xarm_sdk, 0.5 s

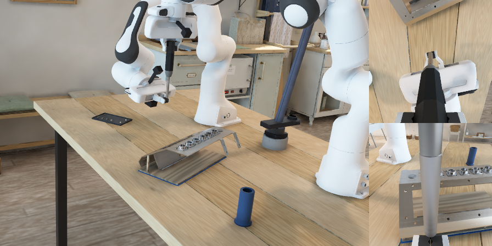R 414 -193 173, -25 94 -22, 97 26 0, 1. L 412 -181 371, 0 -1 -100, 100 0 0, 28. Camera 1229 1119 595, -54 -78 -31, -83 55 8
right.set_servo_cartesian([414.4, -193.1, 173.5, -179.1, -77.5, 104.0])
right.set_gripper_position(9)
left.set_servo_cartesian([412.0, -181.5, 370.8, -179.9, 0.3, 90.1])
left.set_gripper_position(298)

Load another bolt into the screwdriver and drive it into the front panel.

right.set_servo_cartesian([414.6, -194.1, 173.0, -179.3, -77.5, 104.2])
right.set_gripper_position(168)
left.set_servo_cartesian([412.5, -180.8, 372.8, -180.1, 0.3, 90.2])
left.set_gripper_position(0)
